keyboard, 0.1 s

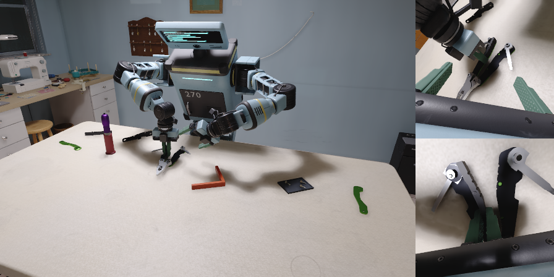R -191 577 1135, -1 100 0, 99 0 -15, 7. L -71 481 1079, -71 53 47, 68 67 28, 110. Base. Camera 601, 0 40 91, 100 0 0

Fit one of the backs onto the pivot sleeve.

R> f1 w1 z14
